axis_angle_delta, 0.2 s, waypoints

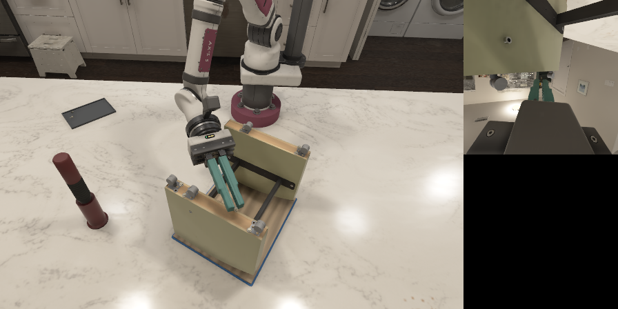R 524 -81 213, 91 37 -19, -38 92 0, 6. Camera 796 -96 610, -69 2 -72, -1 100 4

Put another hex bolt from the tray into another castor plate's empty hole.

position: 0.1 0.1 -0.6; rotation: -0.44 0.65 -0.62 0.1; gripper: 0.0
